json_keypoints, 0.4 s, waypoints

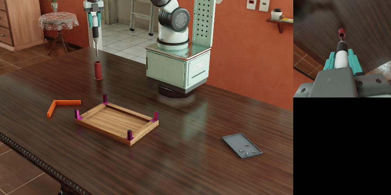R 163 -419 312, 0 1 -100, 87 -50 0, 32. Camera 1365 983 815, -67 -58 -46, -65 76 0
{"arm": {"points": [162.7, -420.1, 431.9, 140.6, -406.5, 311.9, 185.9, -432.4, 312.0]}}

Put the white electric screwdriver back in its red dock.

{"arm": {"points": [163.9, -419.8, 369.5, 155.8, -414.1, 249.5, 173.1, -424.1, 249.5]}}
